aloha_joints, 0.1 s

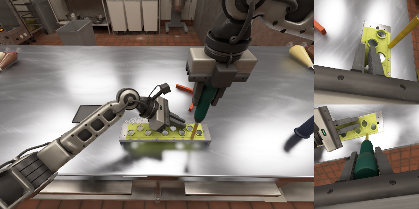R joints 98 38 -79 117 -79 101 -100, 368 -115 221, 5 0 -100, 0 -100 0, 34. L joints 37 17 -48 95 -105 64 -43, 420 -85 60, 0 -82 -57, -100 0 0, 9. Torso joints 337. Base. Head 0 45. Camera 121 0 452, 71 0 -71, 0 -100 0
[0.643, 0.297, -0.841, 1.667, -1.836, 1.118, -0.745, 0.08, 1.705, 0.665, -1.371, 2.037, -1.386, 1.761, -1.743, 0.31, 0.337, 0.000, 0.000, 0.000, 0.002, 0.784]

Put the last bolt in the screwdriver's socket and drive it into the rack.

[0.642, 0.297, -0.843, 1.663, -1.839, 1.120, -0.746, 0.09, 1.706, 0.664, -1.373, 2.036, -1.387, 1.761, -1.743, 0.22, 0.336, 0.000, 0.000, 0.000, 0.001, 0.783]
